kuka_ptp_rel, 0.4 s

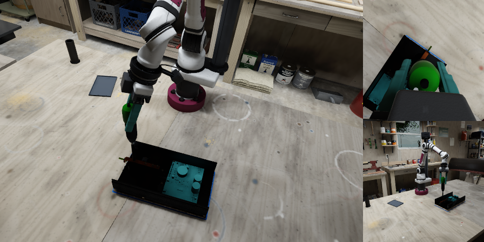R joints -5 16 101 -36 64 51, 417 -29 1000, 19 -25 -95, -81 -59 -1, 37. Camera 760 214 1432, -67 -20 -72, -36 93 8

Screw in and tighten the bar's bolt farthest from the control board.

PTP_REL {A1 0.27, A2 0.51, A3 -0.76, A4 0.28, A5 0.24, A6 -0.65}
GRIP(20.3)
